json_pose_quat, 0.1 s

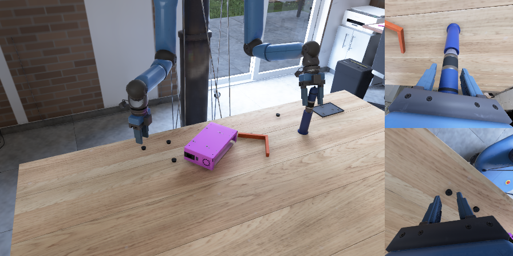R 361 -431 821, 0 0 -100, -72 69 0, 38. L 520 287 925, 49 -12 -86, 24 97 1, 58. Base. Camera 1356 -606 1547, -77 31 -56, 37 93 0
{"right": {"position": [0.361, -0.431, 0.821], "rotation": [0.001, 0.391, -0.921, 0.001], "gripper": 0.038}, "left": {"position": [0.520, 0.287, 0.925], "rotation": [0.259, 0.118, 0.958, -0.028], "gripper": 0.058}, "base": [0.000, 0.000, 0.000]}

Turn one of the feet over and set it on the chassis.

{"left": {"position": [0.520, 0.287, 0.926], "rotation": [0.258, 0.117, 0.959, -0.029]}}
